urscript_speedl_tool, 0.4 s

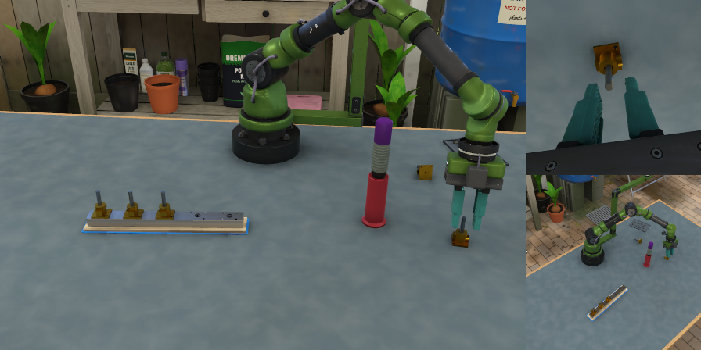R 371 611 892, -5 98 -20, 98 1 -22, 27. Camera 668, 0 50 87, 100 1 0

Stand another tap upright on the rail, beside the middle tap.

speedl(in_tool([0.002, -0.001, 0.002, 0.00, 0.06, 0.25]), a=5)
rq_move(182)
